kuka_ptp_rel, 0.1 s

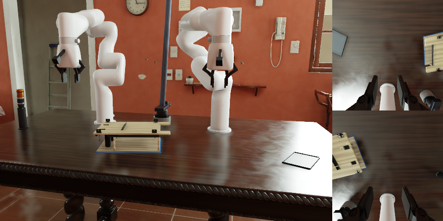R joints 11 -32 -10 135 -6 76 5, 380 -337 289, -1 0 -100, -2 -100 0, 58. L joints -61 -47 43 133 30 86 -31, 381 330 289, 0 0 -100, 0 -100 0, 40. Camera 1505 368 386, -96 -22 -19, -22 97 1

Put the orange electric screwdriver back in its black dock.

R: PTP_REL {A1 0.10, A2 0.08, A3 0.21, A4 0.03, A5 0.12, A6 -0.10, A7 0.25}
